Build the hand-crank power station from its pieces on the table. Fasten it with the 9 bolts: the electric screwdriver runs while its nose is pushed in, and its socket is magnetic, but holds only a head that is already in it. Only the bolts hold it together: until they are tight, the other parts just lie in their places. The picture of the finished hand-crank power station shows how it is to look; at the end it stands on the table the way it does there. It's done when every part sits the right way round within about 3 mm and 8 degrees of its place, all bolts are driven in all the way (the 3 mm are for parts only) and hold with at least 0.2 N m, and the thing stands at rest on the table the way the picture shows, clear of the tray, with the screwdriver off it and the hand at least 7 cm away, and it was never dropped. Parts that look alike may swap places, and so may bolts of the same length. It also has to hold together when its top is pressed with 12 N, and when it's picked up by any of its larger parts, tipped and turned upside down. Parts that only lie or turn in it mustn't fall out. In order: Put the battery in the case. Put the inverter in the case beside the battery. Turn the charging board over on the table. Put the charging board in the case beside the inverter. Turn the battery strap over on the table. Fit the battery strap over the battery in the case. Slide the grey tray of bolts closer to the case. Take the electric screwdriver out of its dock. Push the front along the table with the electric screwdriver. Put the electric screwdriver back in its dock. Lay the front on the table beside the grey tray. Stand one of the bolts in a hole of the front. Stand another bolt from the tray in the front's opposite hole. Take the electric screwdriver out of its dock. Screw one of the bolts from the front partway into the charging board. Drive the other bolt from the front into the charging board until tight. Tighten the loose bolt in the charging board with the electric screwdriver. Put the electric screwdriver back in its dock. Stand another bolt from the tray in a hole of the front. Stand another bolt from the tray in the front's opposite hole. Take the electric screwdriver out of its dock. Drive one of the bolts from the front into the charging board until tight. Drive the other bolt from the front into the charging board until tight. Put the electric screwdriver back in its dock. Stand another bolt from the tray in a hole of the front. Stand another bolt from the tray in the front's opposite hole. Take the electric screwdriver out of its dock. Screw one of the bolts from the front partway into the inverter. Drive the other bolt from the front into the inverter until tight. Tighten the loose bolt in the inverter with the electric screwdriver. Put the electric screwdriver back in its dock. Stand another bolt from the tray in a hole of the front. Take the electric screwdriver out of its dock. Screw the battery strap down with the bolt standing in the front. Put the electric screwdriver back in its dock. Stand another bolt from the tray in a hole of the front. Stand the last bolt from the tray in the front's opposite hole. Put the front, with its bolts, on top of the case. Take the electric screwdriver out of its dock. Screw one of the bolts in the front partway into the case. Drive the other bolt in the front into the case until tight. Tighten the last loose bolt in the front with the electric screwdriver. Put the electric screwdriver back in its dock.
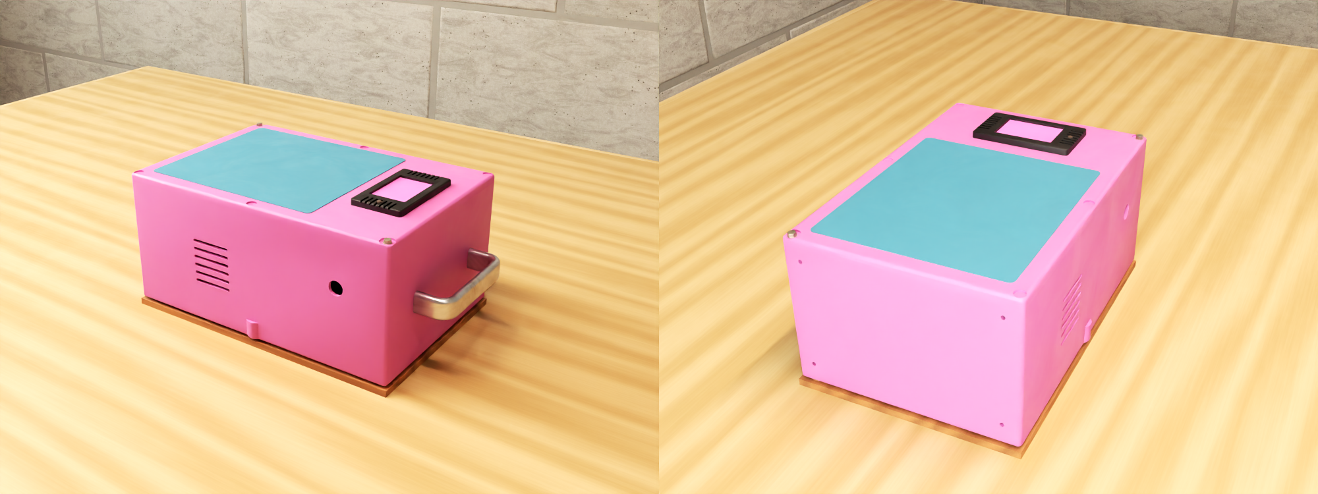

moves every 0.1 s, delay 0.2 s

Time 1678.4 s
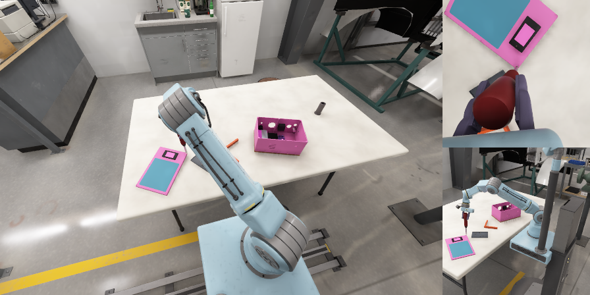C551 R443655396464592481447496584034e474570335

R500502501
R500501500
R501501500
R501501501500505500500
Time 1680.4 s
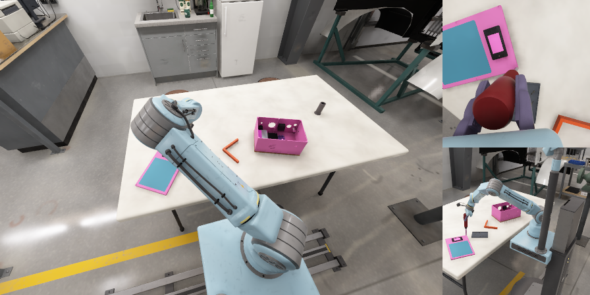C551 R447656399461589522540495591034e463567319

hold
R500499500
R500498499
R500496499
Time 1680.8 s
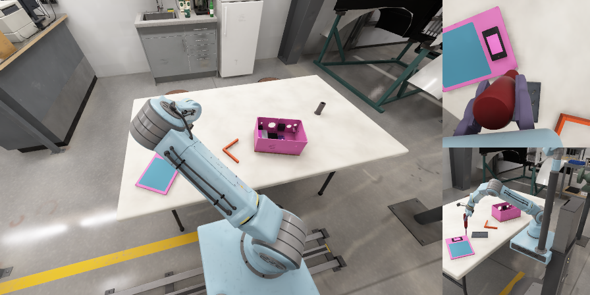C551 R447656399461589522540495591034e463567319

R500494500
R500492500
R500490499
R501489499e499496495
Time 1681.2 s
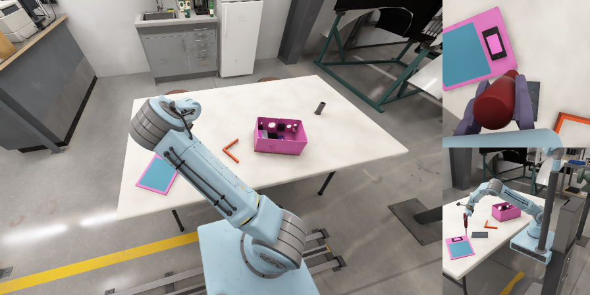C551 R447654399461589523540494591034e463566318

R500489499
R502490498
R505490497
R505494497
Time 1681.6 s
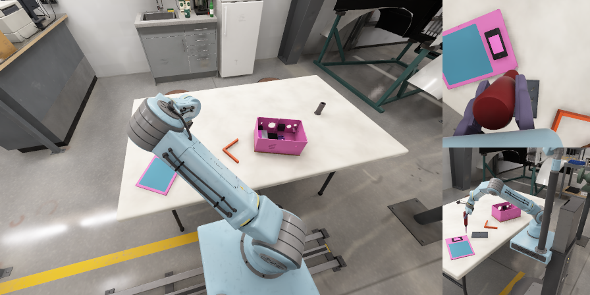C551 R447649398461589523540494591034e463564316

hold
R500499500
hold
hold
hold
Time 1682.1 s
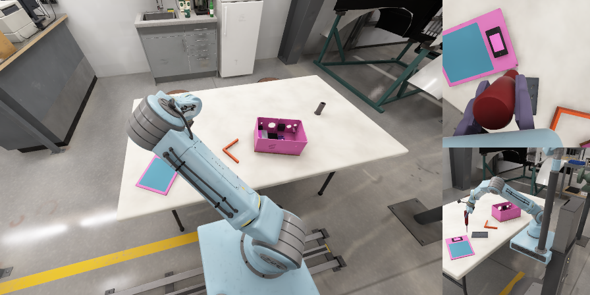C551 R448648398461589523540494591034e464563315

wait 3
R500499499500497499500
R499500500499491498500
R498500500499485497500
R498500501499479496500
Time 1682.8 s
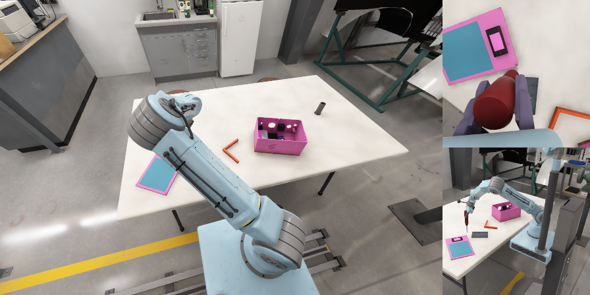C551 R448649398461590520534494594034e465563317

R498500500499475497500
R498501500498473497500
R497501500498472498500
R497501500499472500500
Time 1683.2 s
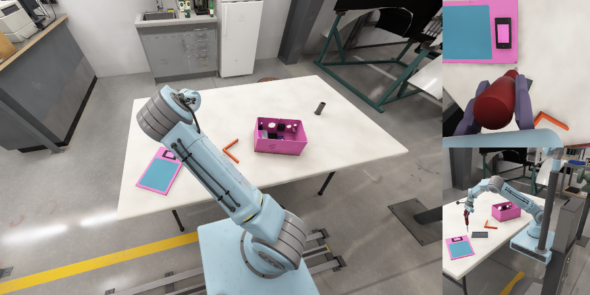C551 R447649398462592505499495600034e469563324

R498501500499473501500
R498501500498475502500
R498503500498479502500
R499508500499485502500
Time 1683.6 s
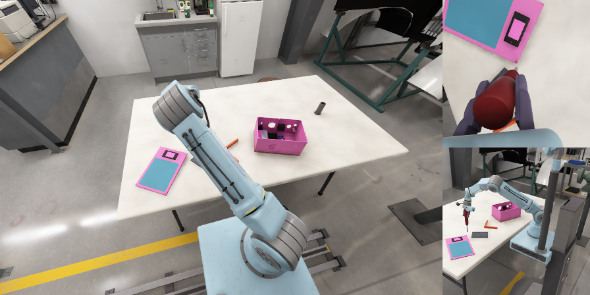C551 R446650398463592487460496591034e475566332

R499508500500492501500
hold
R500500500
hold
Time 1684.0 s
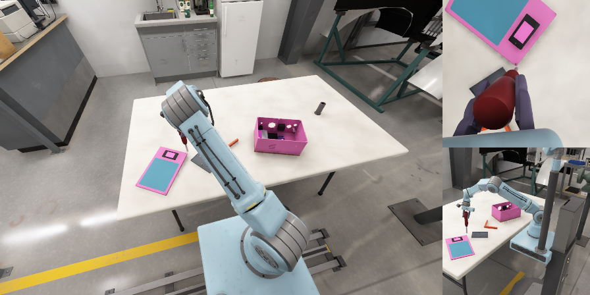C551 R445653398464591481447496584034e476569336

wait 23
R499500499
R497502497
R495503496e494504497
R495503496
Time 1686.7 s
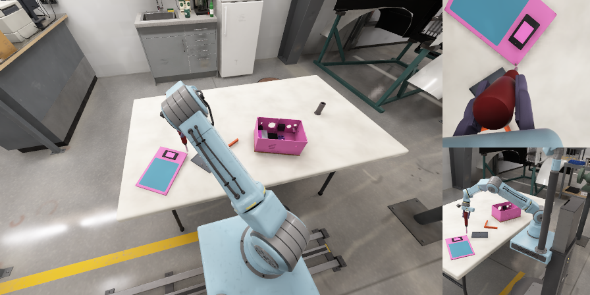C551 R444654397464591482447496585034e476569336

R495503497
R497503499
R498502500
R500501500
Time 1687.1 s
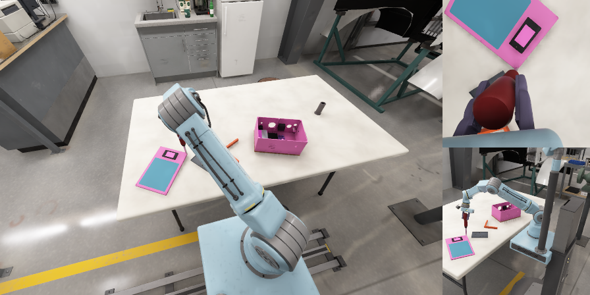C551 R442655396464591481447496585034e474570335

R501501500
R501501500
R501501501500504500500
R501501502500511500500
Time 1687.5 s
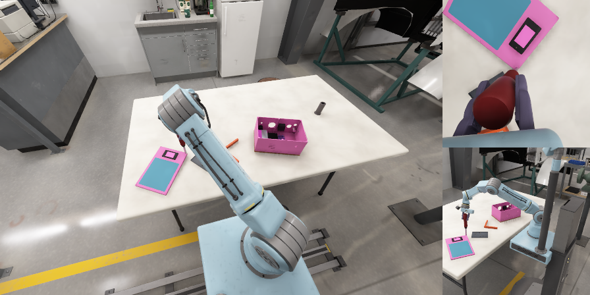C551 R442656396464591481447496585034e474571335

R502500503500517500500
R502500502500519501500
R502500501501518501500
R504500500501518501500
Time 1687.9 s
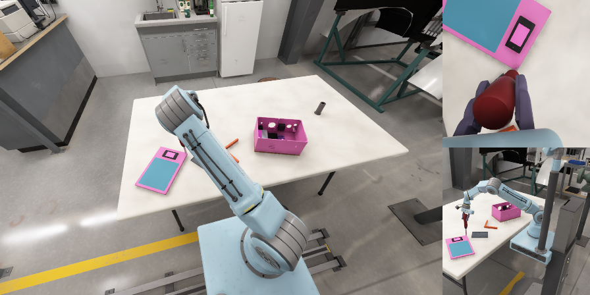C551 R443656397460591490467496594034e472569332

R504499501500519501500
R504499503500519501500
R503500503500518500500
R502499502500518500500
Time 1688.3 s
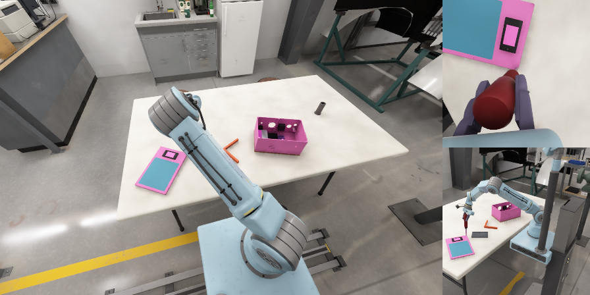C551 R444656398457590502494495600034e470567328

R503499501501518500500e488500486
R504499500501519501500
R504499500501519501500
R505499500500518500500
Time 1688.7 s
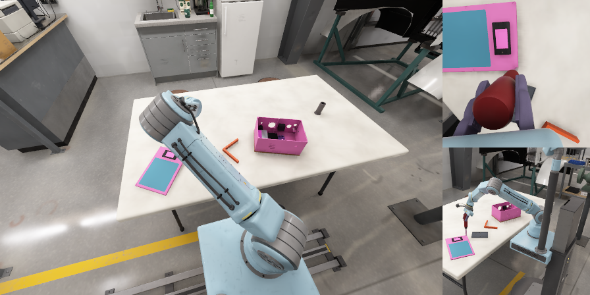C551 R446656399458590514521494598034e466566323

R504499501500514500500
R502500500
R500499500
hold
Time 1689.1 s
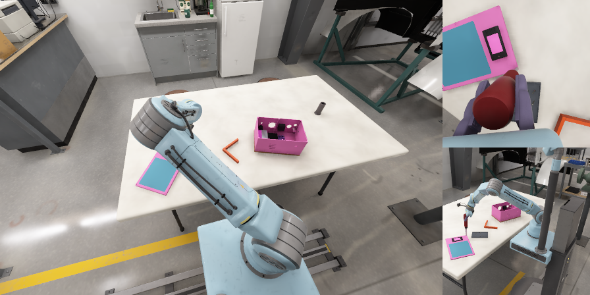C551 R447656399461589523541495591034e463566319

hold
R500497500
R500495499
R500494499
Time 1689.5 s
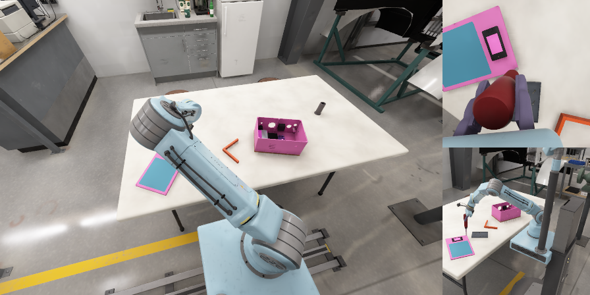C551 R447656399461589523540494591034e463566319

R500493499
R501491499
R501489499
R500488500
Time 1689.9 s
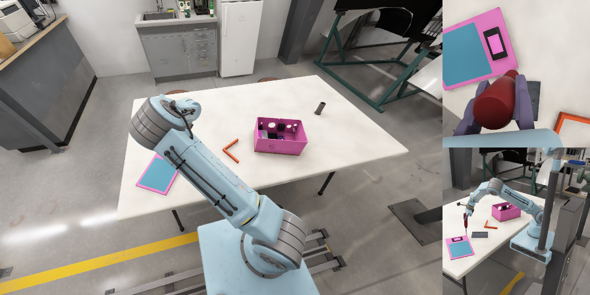C551 R447653398461589523540494591034e464565317

R501489500
R504490498
R505493497
hold
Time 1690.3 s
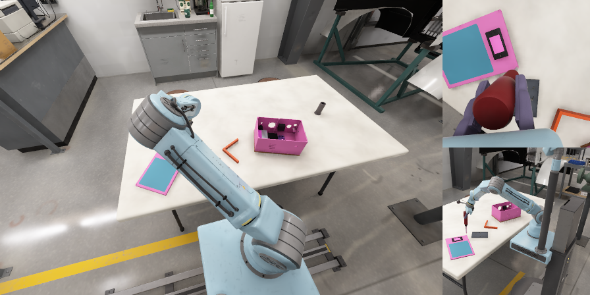C551 R447649398461589523540494591034e465562316

hold
hold
hold
hold
hold
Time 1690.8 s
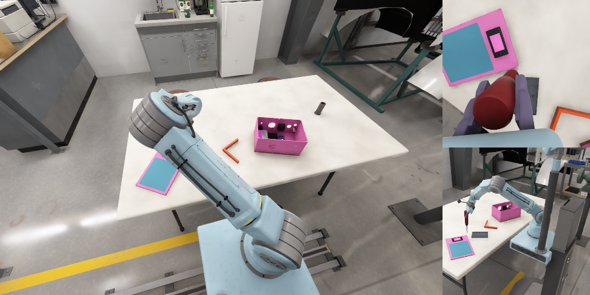C551 R448648398461589523540494591034e465561316

hold
hold
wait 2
R501495500
R500484499
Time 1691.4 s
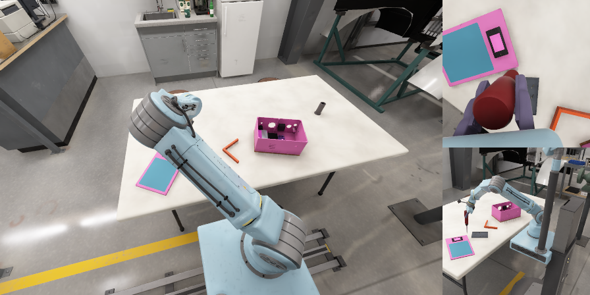C551 R448648398461589523540494591034e465561316

R500470499
R502458499500501500500
R507451500500502500500e511480487
R516450503499504500500
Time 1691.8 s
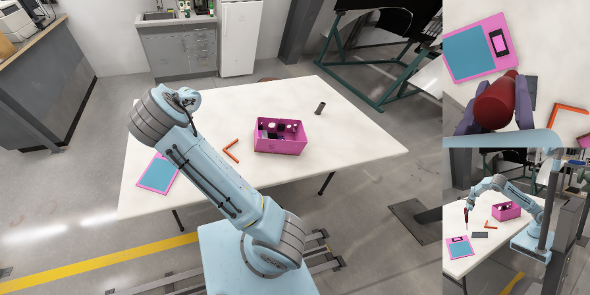C551 R448637397461589523541494591034e468555312

R527456505499506499500
R540466506498509499500
R549478506498511499500
R553489508498513498500
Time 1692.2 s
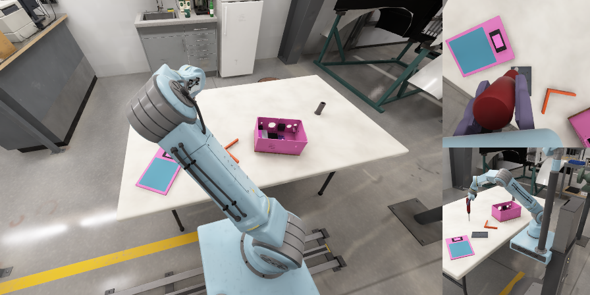C551 R460618399465590524548495587034e475547309

R554497508498513498500
R553500507498513499500e509497509
R556500506499514499500
R555500505499513499500
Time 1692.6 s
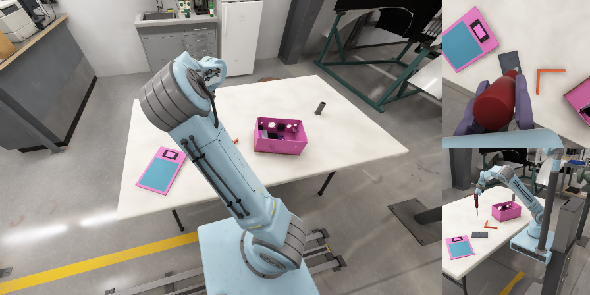C551 R483616402471592528564497577034e481544312

R556498505499513499500
R556498506499513499500
R556499505499513499500
R556500505500514499500
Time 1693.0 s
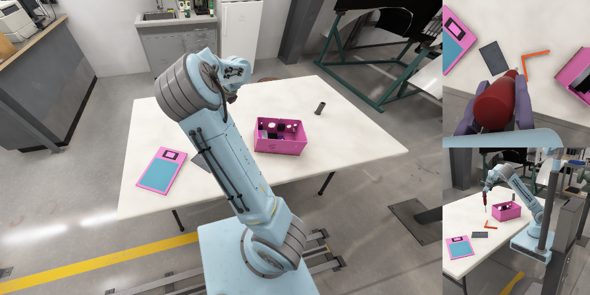C551 R507616404479592532578497563034e487543317

R556499506500514499500
R555499506500513499500
R556499507501513500500e516507521
R556499507501513500500
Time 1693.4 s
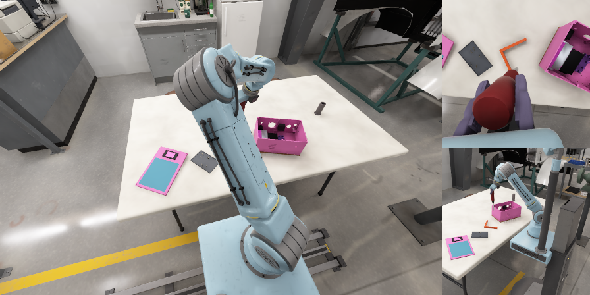C551 R534616407488593536590495543034e494543325

R555499507501513500500
R555498507502513500500
R554497507502513500500
R554498508502513500500
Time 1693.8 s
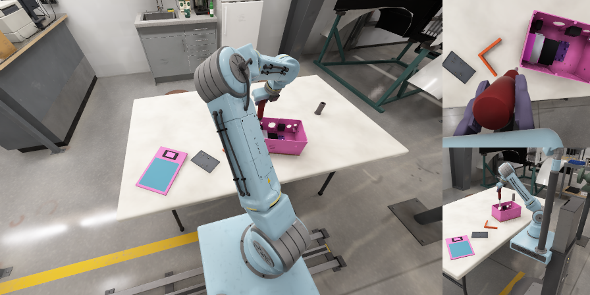C551 R558616410495592540597495525034e503547335

R553500508502513500500
R553503506502513501500
R549509505502512501500
R540520504502510500500
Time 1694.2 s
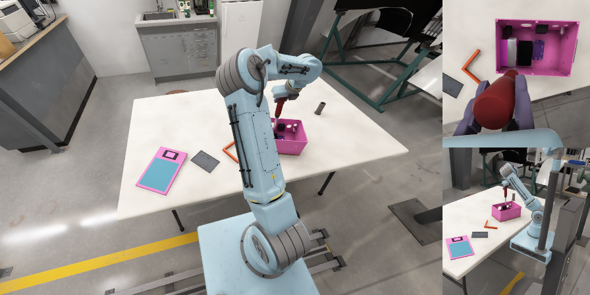C551 R579616413501591542600495508034e515551344

R525530502502506500500
R511536500501503500500e504519516
R503538499
R500540499
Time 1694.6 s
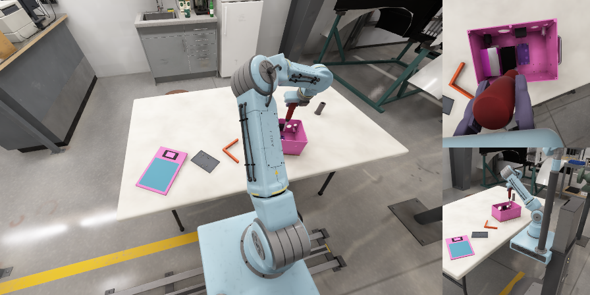C551 R591630414506590544600495497034e521559352

R500537499
R501530499
R500521500
R500510499
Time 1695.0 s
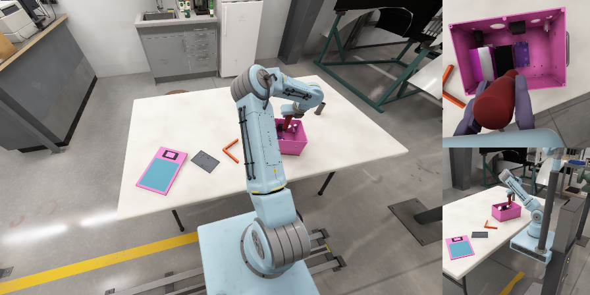C551 R591644414506590544600495497034e522567357

hold
hold
hold
hold
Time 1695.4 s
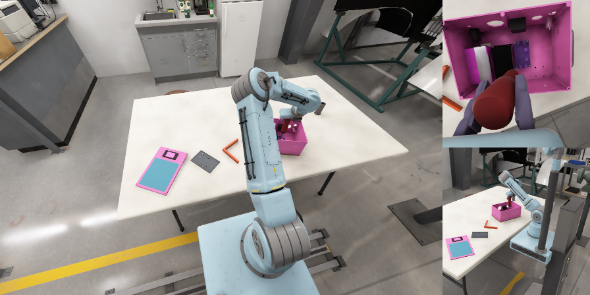C551 R591647414506590544600495497034e522568358

hold
hold
hold
hold
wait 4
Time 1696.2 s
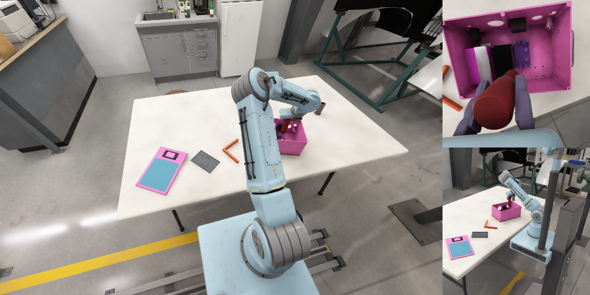C551 R591647414506590544600495497034e522568358

hold
hold
hold
hold
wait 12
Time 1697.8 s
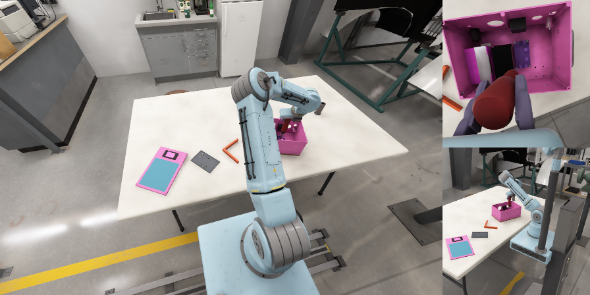C551 R591647414506590544600495497034e522568358

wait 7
R500500500
R500503500
R501506500
R501507499
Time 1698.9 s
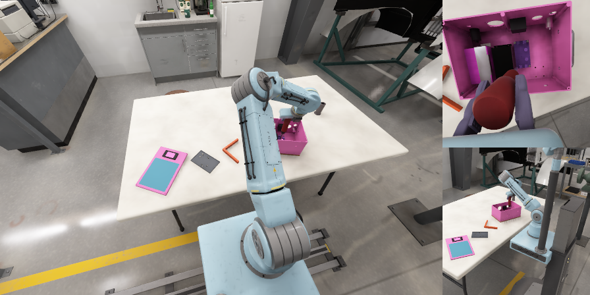C551 R592648414506590544600495497034e522569358

R500507499
R499507500
R499505500
hold
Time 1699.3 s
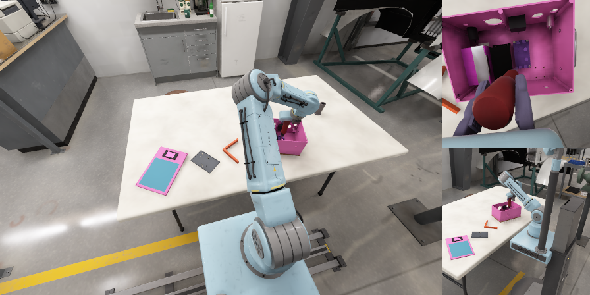C551 R592651414506590544600495497034e523570359

hold
R500499500
hold
hold
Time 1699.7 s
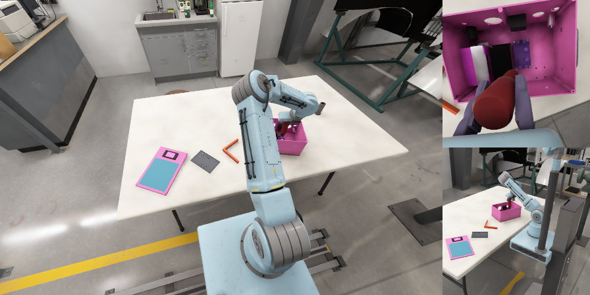C551 R592652414506590544600495497034e523571359

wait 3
R500500499
R500501499
R500502499
hold
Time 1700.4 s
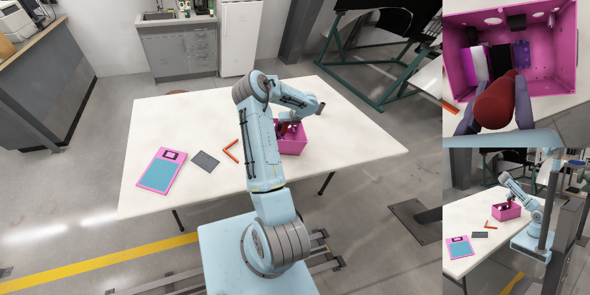C551 R592652414506590544600495497034e523571359

R500501499
hold
hold
hold
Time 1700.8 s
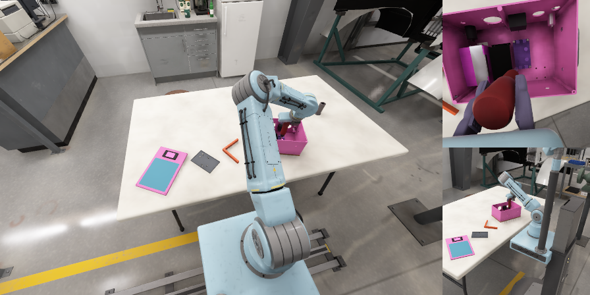C551 R592653414506590544600495497034e523571359

hold
hold
hold
hold
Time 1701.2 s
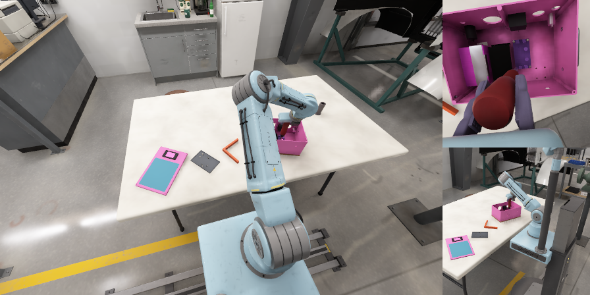C551 R592653414506590544600495497034e523571359

hold
R501500500
R501501500
R500501500
R500501499
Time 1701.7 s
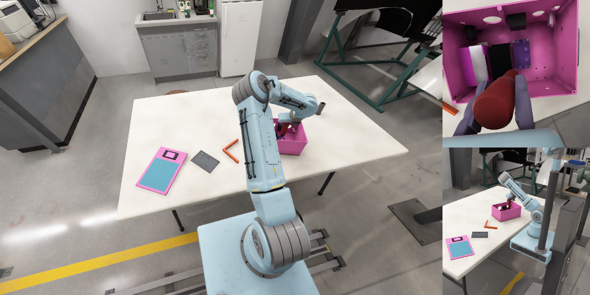C551 R592653414505590544600495497034e523571360

R500502499
R500503500
R500502500499500500500
hold
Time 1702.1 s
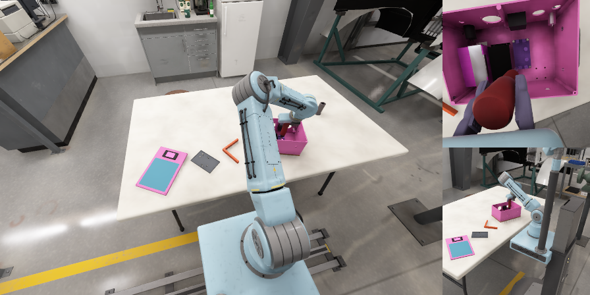C551 R592654414505590544600495497034e523572360

hold
hold
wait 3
R500501500e498504501
R501502499
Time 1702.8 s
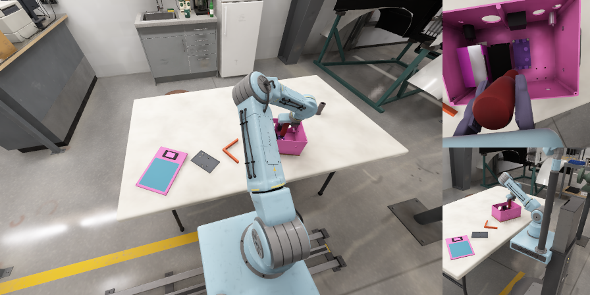C551 R592655414505590544600496497034e523572360

R500503499
R501504499
R500504500
R500504500
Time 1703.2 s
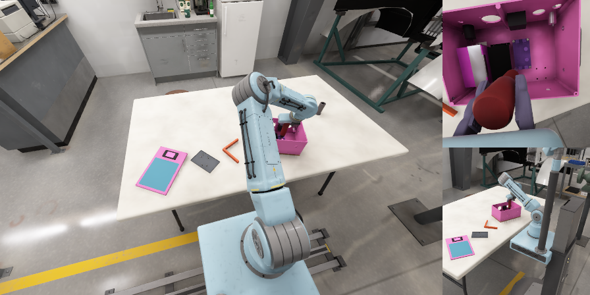C551 R592655414505590544600496497034e523573361

hold
hold
hold
R500504499
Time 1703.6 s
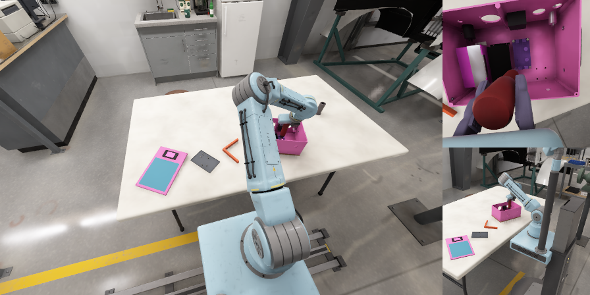C551 R592655414505590544600496497034e523573361

hold
hold
hold
R500504499
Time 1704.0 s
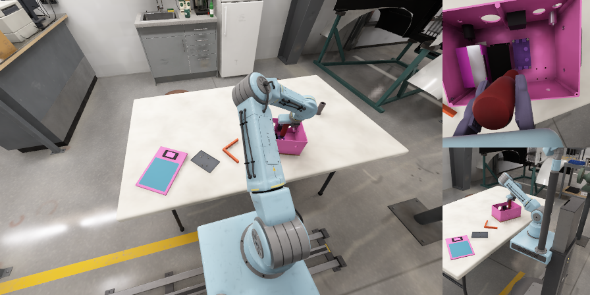C551 R592655414505590544600496497034e523573361

hold
R500505500
hold
hold
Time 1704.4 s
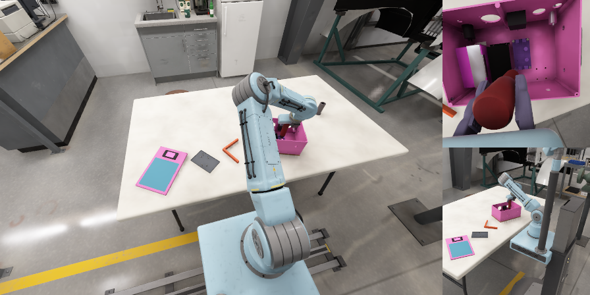C551 R592656414505590544600496497034e523573361

hold
hold
hold
hold
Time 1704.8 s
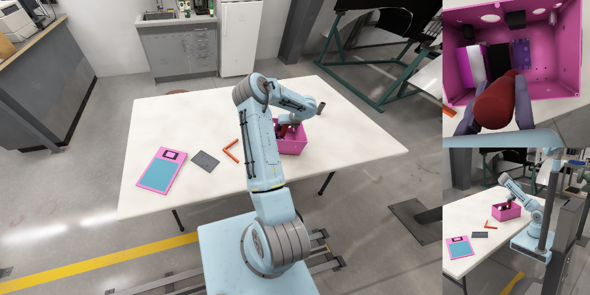C551 R592656414505590544600496497034e523573361

hold
hold
hold
hold
